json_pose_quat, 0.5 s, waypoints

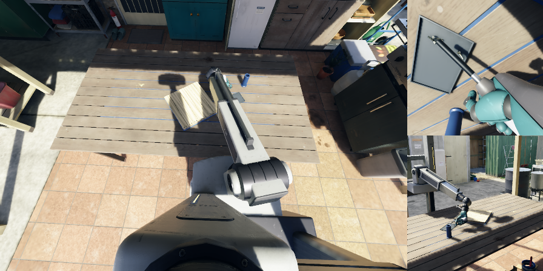R 757 -23 63, 29 -94 -20, 17 26 -95, 0, tips 35 65 102, 18 32 74, 5 29 74, -8 26 68, -19 28 68. Base. Camera 11 173 884, 36 1 -93, 3 -100 0
{"arm": {"position": [0.757, -0.023, 0.063], "rotation": [0.167, -0.022, 0.776, -0.608], "gripper": 0.000, "thumb": [0.035, 0.065, 0.102], "index": [0.018, 0.032, 0.074], "middle": [0.005, 0.029, 0.074], "ring": [-0.008, 0.026, 0.068], "little": [-0.019, 0.028, 0.068]}, "base": [0.000, 0.000, 0.000]}

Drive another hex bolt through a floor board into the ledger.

{"arm": {"position": [0.762, -0.029, 0.048], "rotation": [0.156, -0.036, 0.778, -0.608], "thumb": [0.034, 0.068, 0.101], "index": [0.020, 0.032, 0.074], "ring": [-0.009, 0.028, 0.055], "little": [-0.019, 0.028, 0.047]}}
